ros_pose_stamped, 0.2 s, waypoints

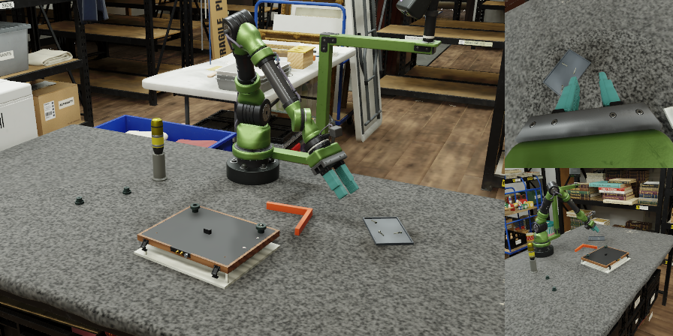R 246 388 120, 20 68 -70, 96 -28 0, 38. Camera 1615 794 731, -84 -41 -36, -44 90 1
pose: {position: {x: 0.2463, y: 0.3877, z: 0.1203}, orientation: {x: -0.739, y: -0.552, z: -0.308, w: 0.230}}
gripper: {position: 0.0384}

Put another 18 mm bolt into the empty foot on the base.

pose: {position: {x: 0.2271, y: 0.4060, z: 0.1085}, orientation: {x: -0.761, y: -0.491, z: -0.358, w: 0.229}}
gripper: {position: 0.0264}
